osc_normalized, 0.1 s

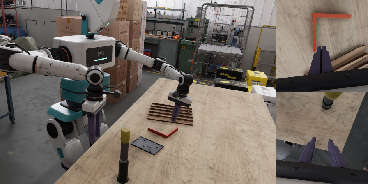R 420 -331 178, 0 0 -100, 34 -94 0, 38. L 525 227 73, -15 2 -99, -98 -10 15, 2. Base. Camera 982 -924 678, -50 80 -35, 83 55 7

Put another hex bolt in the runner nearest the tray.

[0.000, 0.000, 0.000, 0.000, 0.000, 0.000, 0.41, 0.036, 0.108, 0.001, 0.098, -0.005, 0.050, 1.00, 0.000, 0.000, 0.000]
